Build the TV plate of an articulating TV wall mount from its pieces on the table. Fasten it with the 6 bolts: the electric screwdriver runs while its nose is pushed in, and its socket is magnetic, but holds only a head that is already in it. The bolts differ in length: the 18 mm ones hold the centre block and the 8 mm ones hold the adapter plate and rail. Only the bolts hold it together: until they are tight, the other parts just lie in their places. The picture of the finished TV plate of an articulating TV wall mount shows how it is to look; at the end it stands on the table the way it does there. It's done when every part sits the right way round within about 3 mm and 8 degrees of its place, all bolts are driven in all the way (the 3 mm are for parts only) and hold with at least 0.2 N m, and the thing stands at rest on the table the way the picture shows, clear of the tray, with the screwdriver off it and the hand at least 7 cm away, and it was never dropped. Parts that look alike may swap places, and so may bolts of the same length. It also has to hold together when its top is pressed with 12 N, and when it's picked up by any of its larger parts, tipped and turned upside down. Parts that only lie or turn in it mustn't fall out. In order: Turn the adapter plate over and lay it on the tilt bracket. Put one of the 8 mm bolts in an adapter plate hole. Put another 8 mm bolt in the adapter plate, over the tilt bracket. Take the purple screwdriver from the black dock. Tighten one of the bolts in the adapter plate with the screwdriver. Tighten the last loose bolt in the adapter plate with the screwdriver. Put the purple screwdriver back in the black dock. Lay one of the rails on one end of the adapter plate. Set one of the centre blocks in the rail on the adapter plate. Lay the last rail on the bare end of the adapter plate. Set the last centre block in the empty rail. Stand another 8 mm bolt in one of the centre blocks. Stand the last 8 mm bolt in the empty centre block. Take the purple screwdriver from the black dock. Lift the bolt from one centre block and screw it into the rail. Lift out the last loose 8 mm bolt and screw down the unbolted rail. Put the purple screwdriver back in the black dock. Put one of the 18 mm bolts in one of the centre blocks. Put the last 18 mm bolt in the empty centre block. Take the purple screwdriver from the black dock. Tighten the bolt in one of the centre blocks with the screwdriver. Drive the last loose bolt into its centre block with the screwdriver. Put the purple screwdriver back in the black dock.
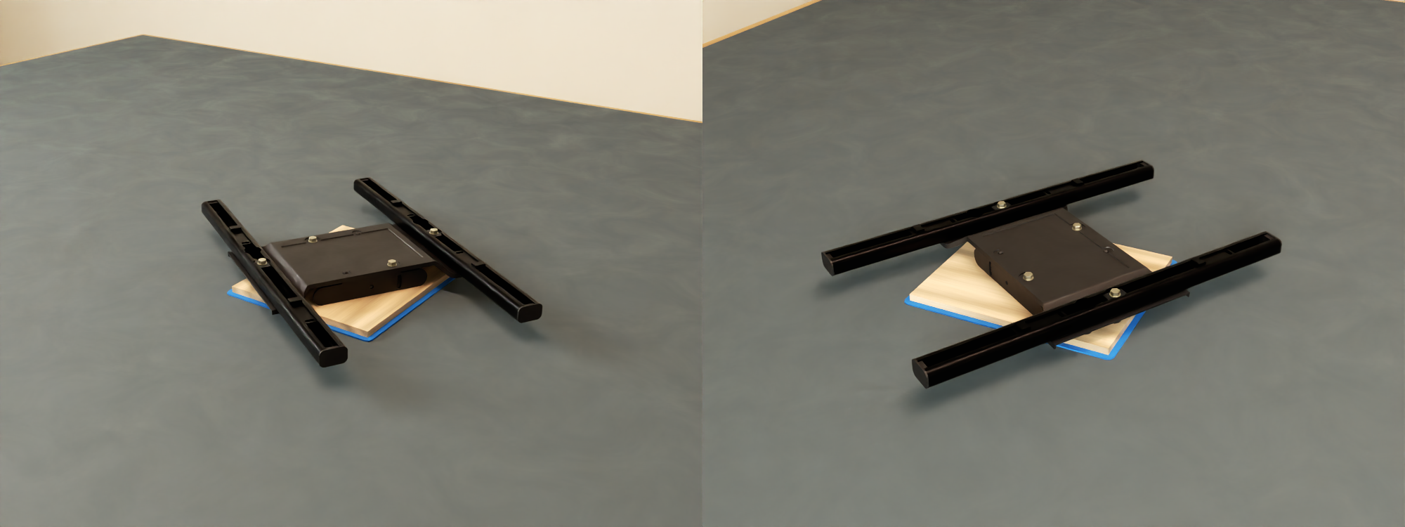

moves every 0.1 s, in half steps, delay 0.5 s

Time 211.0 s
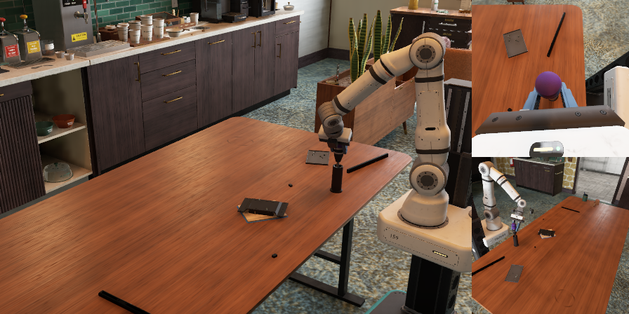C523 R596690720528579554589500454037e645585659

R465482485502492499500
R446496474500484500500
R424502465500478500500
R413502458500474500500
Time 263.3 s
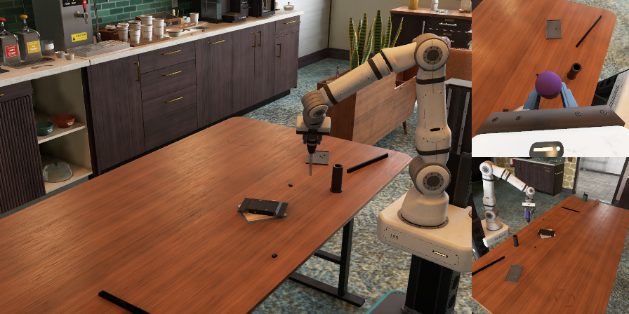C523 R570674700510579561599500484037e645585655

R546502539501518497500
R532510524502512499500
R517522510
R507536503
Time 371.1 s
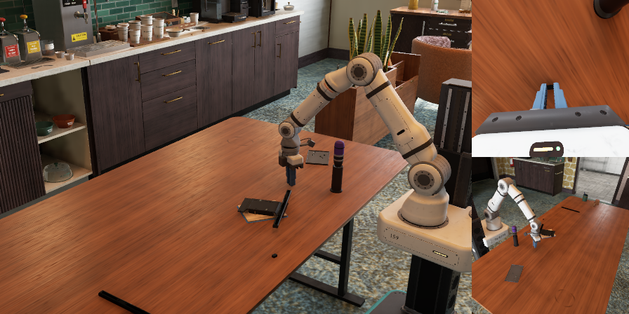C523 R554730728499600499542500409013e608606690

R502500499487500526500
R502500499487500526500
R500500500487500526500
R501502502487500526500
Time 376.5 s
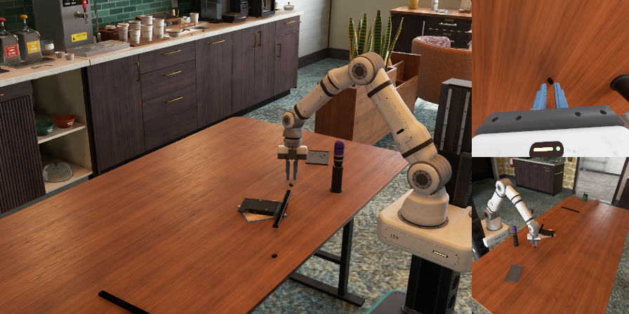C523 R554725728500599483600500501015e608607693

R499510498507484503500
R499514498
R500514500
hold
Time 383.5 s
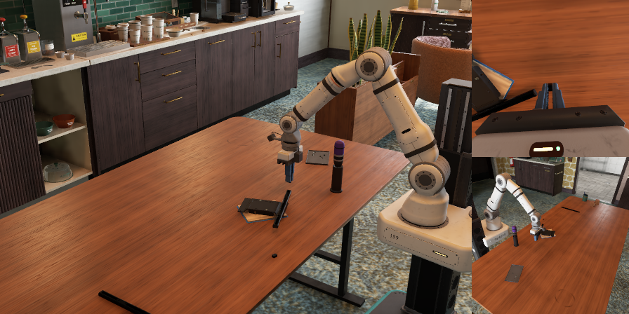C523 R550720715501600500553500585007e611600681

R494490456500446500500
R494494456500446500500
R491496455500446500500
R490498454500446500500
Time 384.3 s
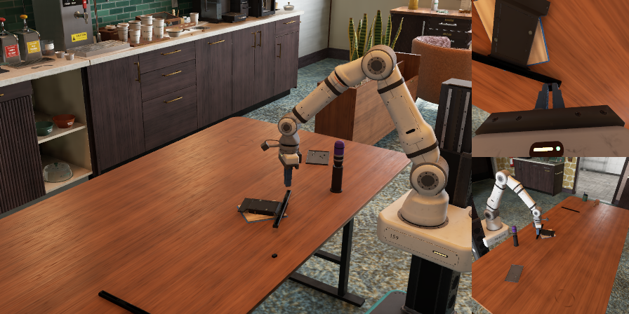C523 R547716696500600500473500596007e612597671

R491500455500446500500
R492502457500446500500
R492502457500446500500
R493502459500448500500
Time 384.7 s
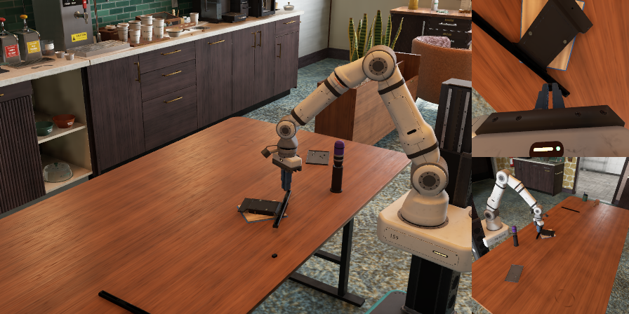C523 R545716687501600500439501579007e612596667

R494502467499456498500
R496508476498466501500
R495518486498480501500
R497526492500490500500
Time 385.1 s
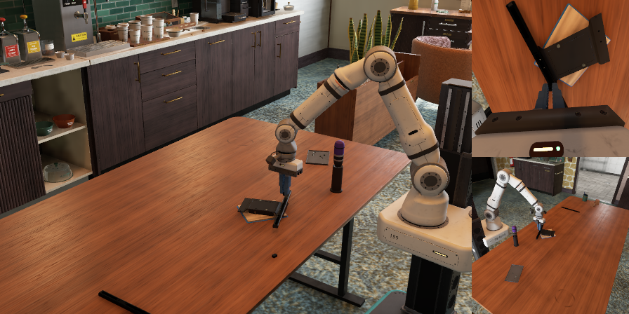C523 R543716678500600500413500550007e611596663

R498526497
R499518498
R500508500
hold
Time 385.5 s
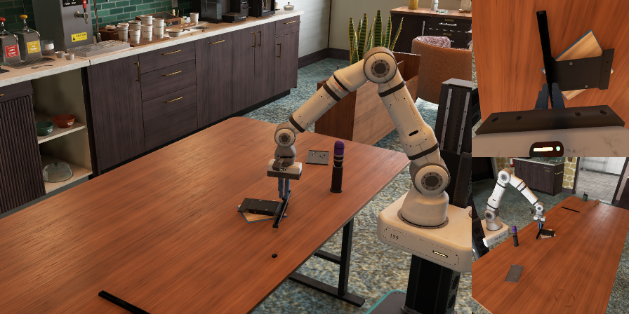C523 R542718673500600500404500527007e610597662

R500500500
hold
hold
hold
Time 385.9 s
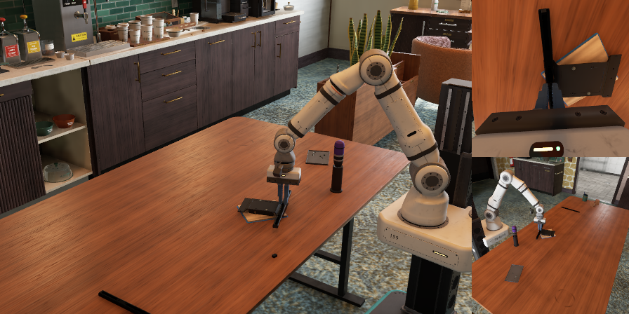C523 R541722673501600500403501526007e607598662

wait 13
R498502501500498500500
R498504501
R500506500500498500500
R500506500
hold
R501502502
R503502501
R502504499
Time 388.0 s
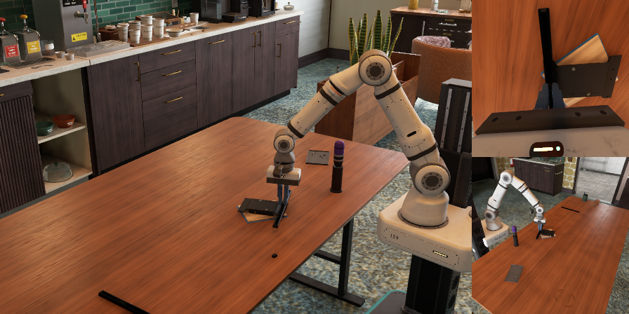C523 R541722673501600500403501525007e606599662

R499506498
hold
R500504500
hold
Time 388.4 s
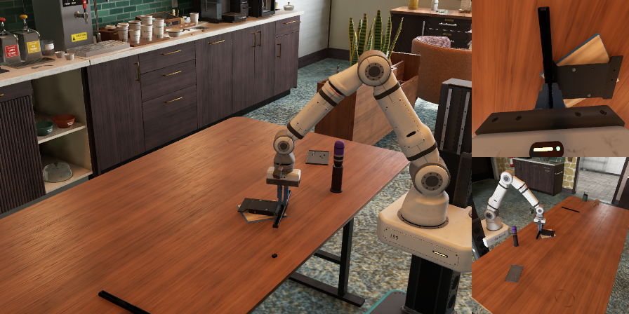C523 R541723673501600500403501524007e606599662

hold
R500500500
hold
hold
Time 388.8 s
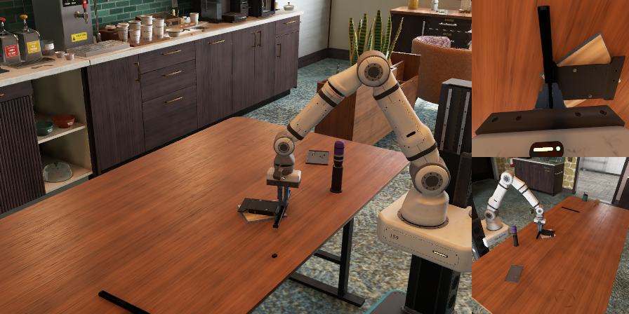C523 R541724673501600500403501524007e605599662

hold
hold
hold
hold
R500500500500500500515
R500500500500500500505
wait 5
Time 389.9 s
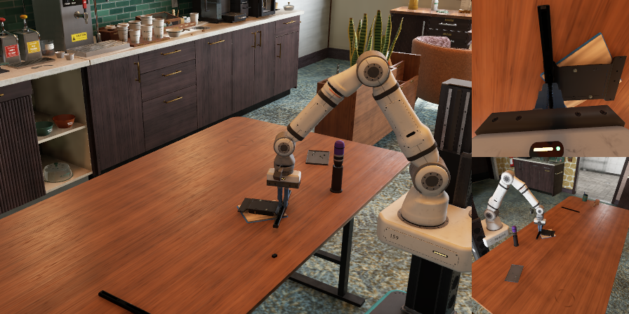C523 R541725673501600500403501524007e605599662

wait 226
R500498500
R500492500
R501482502
R501468502
R500458500
R499458498
R500468500
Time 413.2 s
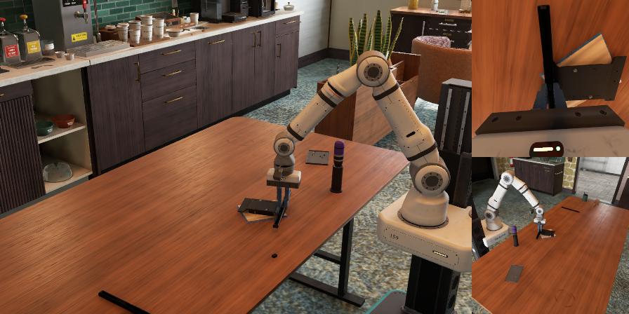C523 R541724673501600500403501524012e606599662

R500482500
hold
hold
R500500500
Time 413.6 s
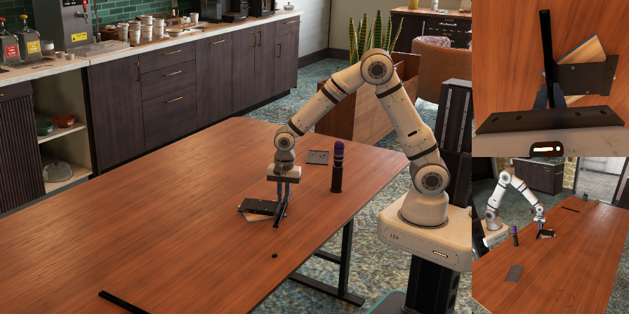C523 R541719673500600500403500524012e609597662

hold
hold
hold
hold
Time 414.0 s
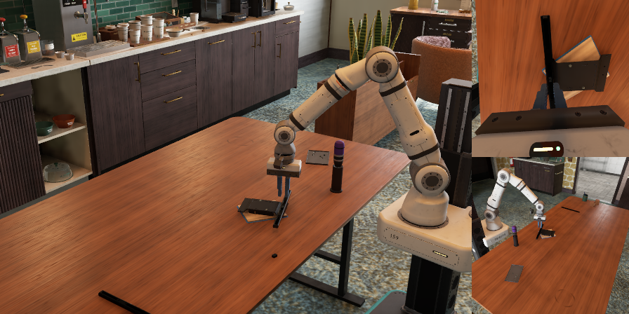C523 R541714673501600500403501524012e611596661

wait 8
R499500496500498500500 B500500509
R500500478500494500500 B500500525
R500500454500490500500 B500500546
R502500436500486500500 B500500561
R503500437500486500500 B500500563
R504500461 B500500554
R500500500498500501500
R496500537498508501500 B504502523
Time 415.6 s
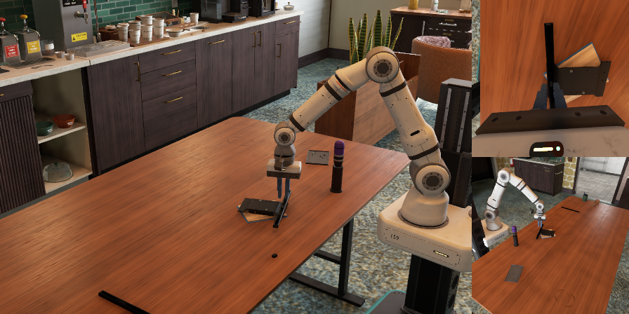C523 R541715664501600500401501517012e611596657

R494500551500510500500 B509502513
R494500543500510500500 B515502508
R494500533500508500500 B520502505
R495500525500506500500 B526502502
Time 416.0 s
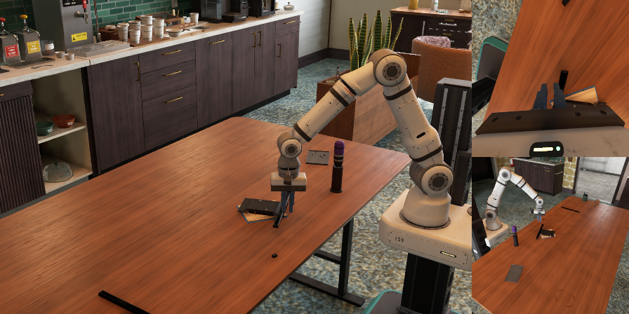C523 R542715643501600501400501502012e613596649

R497500517500504500500 B531501499
R497500514500504500500 B537501497
R498500511 B541501496
R499500506 B545501496
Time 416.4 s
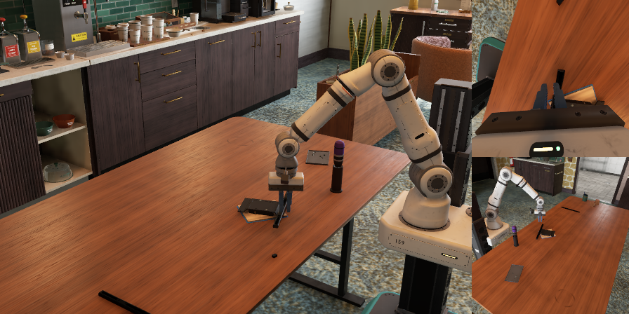C523 R539714645500600500400500505012e610596646

R498500504 B549500496
B553500496
B556500496
B558500497
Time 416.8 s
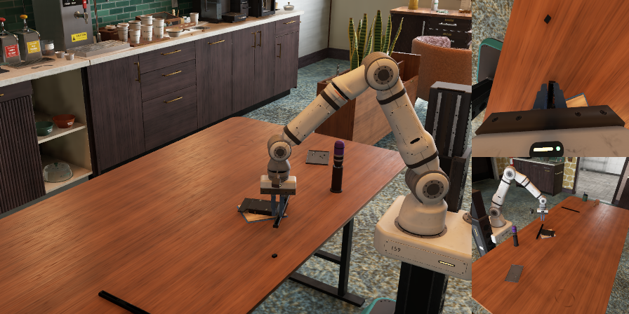C523 R531714635500600500400500508012e602596635

B560500497
B561500497
B561500497
B561499497
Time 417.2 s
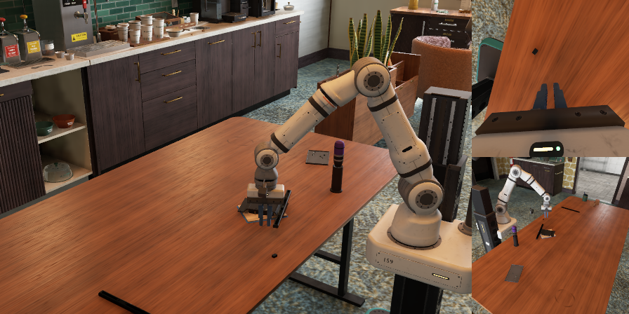C523 R521714620500600500400500507012e594596623

R500500500 B560499497
B559499497
B557499497
B555499498
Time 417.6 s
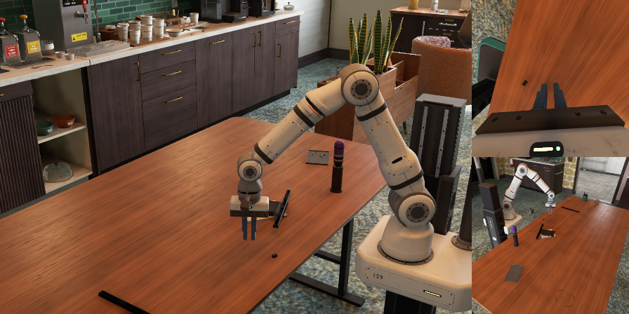C523 R508714599500600500400500507012e581596602

R498500501 B551499498
B548499498
B544499498
B540499498
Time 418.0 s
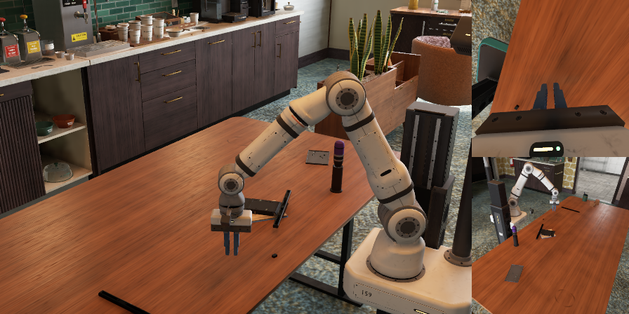C523 R494714577500600500400500507012e565596577

B534499498
B529499498
B524499498
B519499498
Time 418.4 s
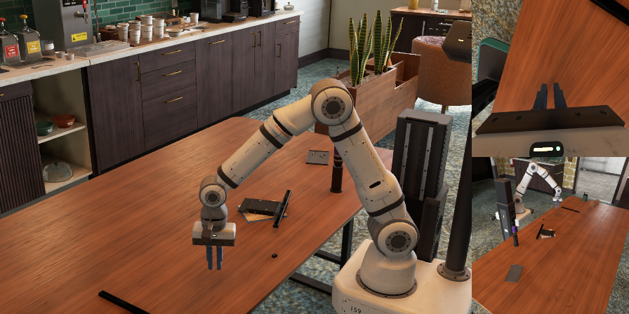C523 R483715560500600500400500507012e555596560

R500500500 B512499498
B506499499
R499498503 B502499492
R499498516500504500500 B500499478
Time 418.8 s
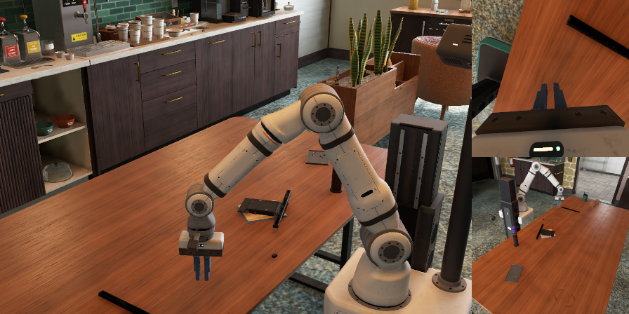C523 R477715551500600500400500507012e549596552

R497500538500510500500 B500498458
R496500564500514500500 B500498439
R495500574500516500500 B500498422
R501500572500516500500 B500498412
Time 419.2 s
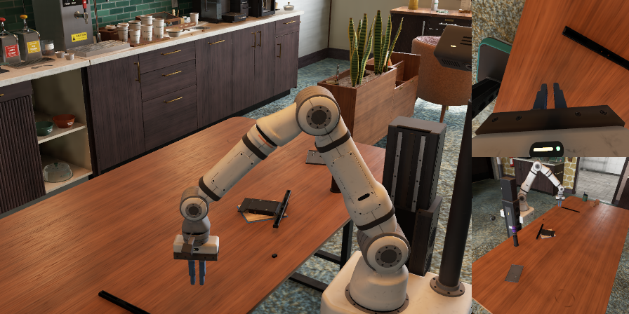C523 R475715547500600500400500508012e546596547

R507500559500514500500 B501497410
R504502534 B500497419
R502498499502500499500 B500498434
R492498464502492499500 B500497455
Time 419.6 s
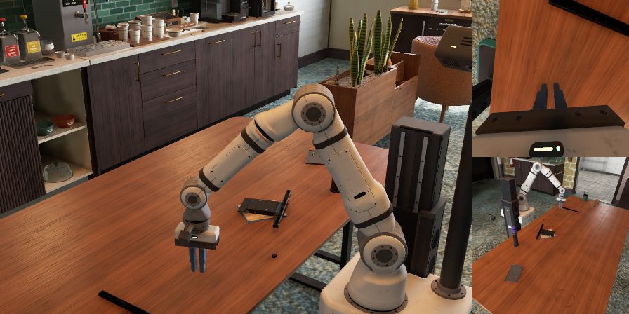C523 R475714570500600500403500526012e545596557

R481502438500486500500
R483500429501482502500
R486500437500486500500
R491500455500490500500
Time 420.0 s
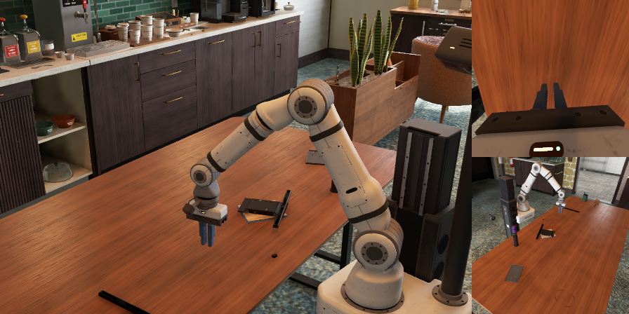C523 R480714596500600499411500545012e546597567

R496498473500494500500
R497498485
R496500491500498500500
hold
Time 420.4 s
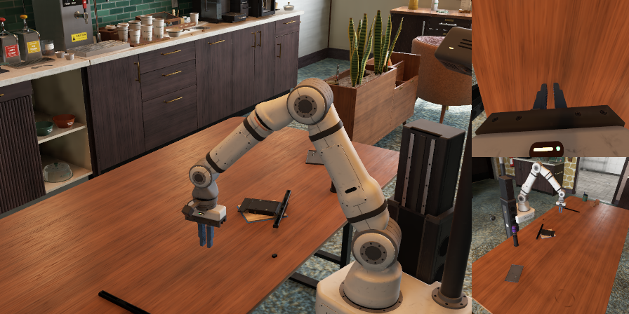C523 R478715591500600500409500541012e545596567

hold
hold
B500500500
hold
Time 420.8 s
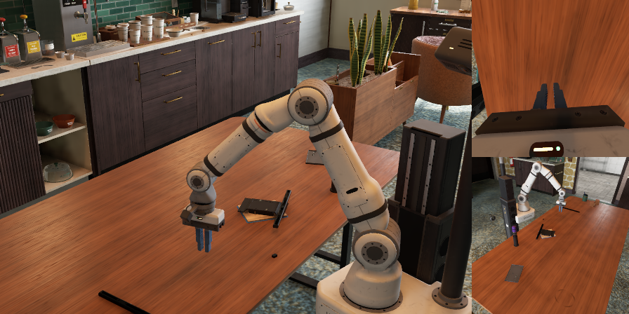C523 R477714586500600500407500538012e545596564

hold
hold
hold
hold
hold
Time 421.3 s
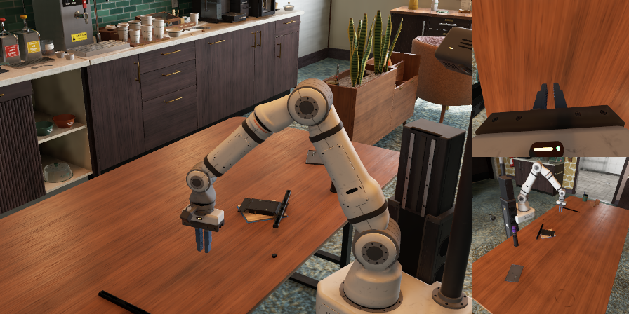C523 R477714586500600500407500538012e545596564

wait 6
R500500500500500500518
R498498497500502500500
R494496492502508499500
R487494482503518498500
R481492472506528498500
R473490465508536497500
R468488457508542494500
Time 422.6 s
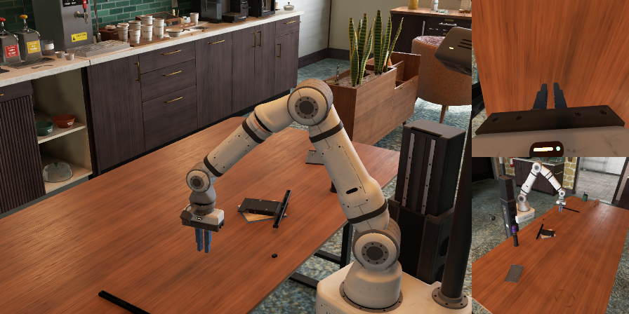C523 R477714586500600500407500538012e545596564

R464486455507546493500
R464486452507548493500
R463484450507550493500
R463482450507552493500
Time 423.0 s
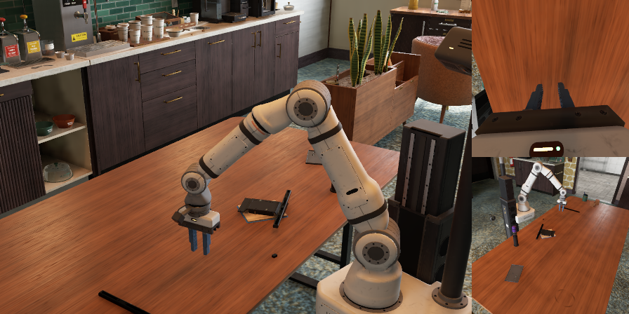C523 R474713582502600503414500551030e544596562

R463482450506552491500
R465486449503552491500
R462490449503552491500
R461492451503552491500
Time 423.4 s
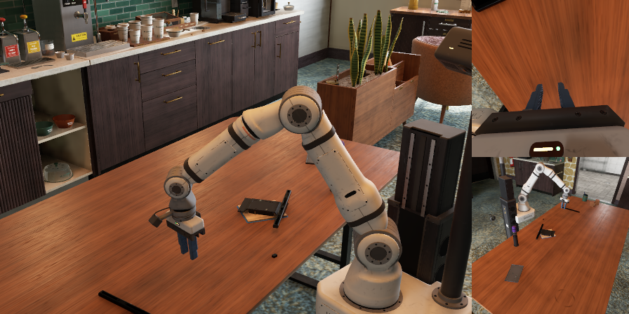C523 R467710573508599507434500576030e539599558

R461496451502552489500
R461502451500552490500
R461506451499552488500
R463504450499550488500
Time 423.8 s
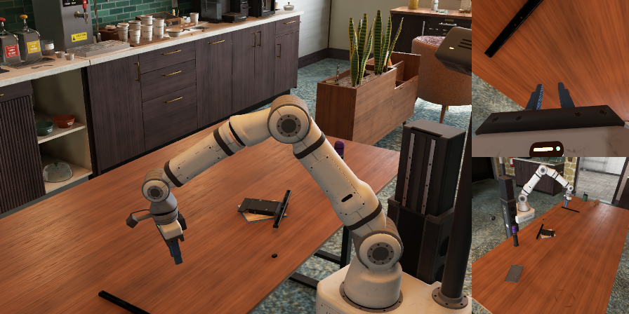C523 R458707561519598506470500596030e529605553

R463504450498550490500
R465504449496552491500
R467504452496550491500
R469502458495542493500
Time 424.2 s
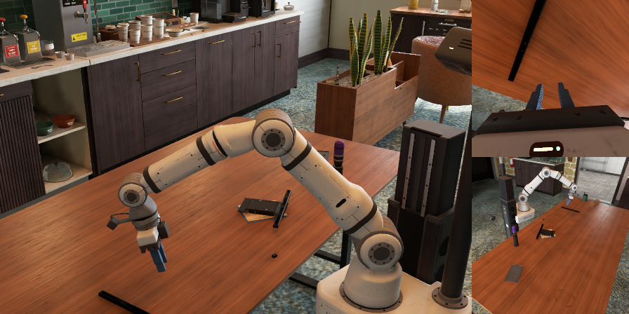C523 R451707552526597500502500600030e522611551

R476506468497532495500
R485510479498522497500
R492516488498512497500
R495516496
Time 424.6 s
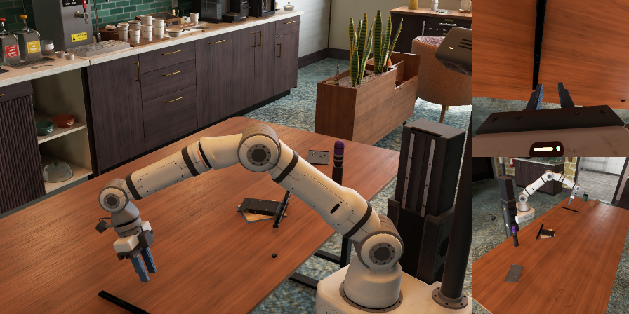C523 R443707542531594488537500593030e514620550

R498510501
hold
hold
hold
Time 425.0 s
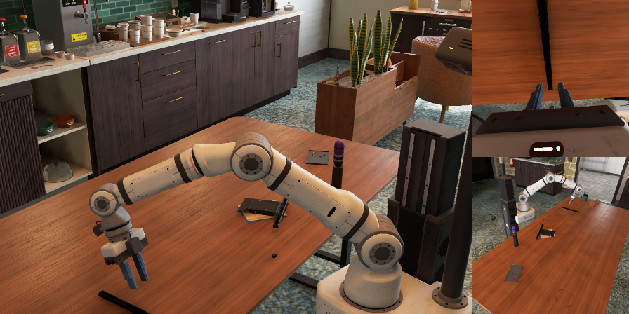C523 R439709536532593479556499583030e509626549

hold
hold
hold
hold
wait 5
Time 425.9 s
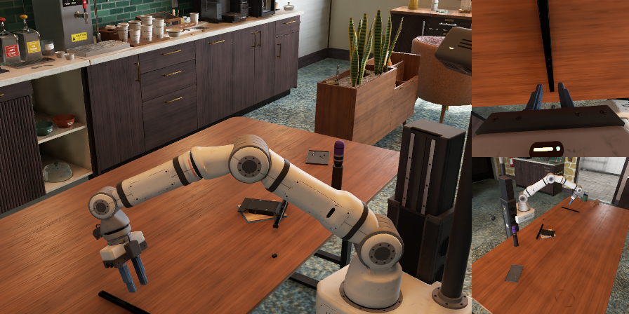C523 R438711536532592479556500583030e508627549

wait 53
R497504502502500503500
R488512508505500507503
R474524515507500514500
R459536526513500523500
R448546534519500531500
R442552535522500536496
R447552532520500532500
R459548526516500523500
R475540517510500515500
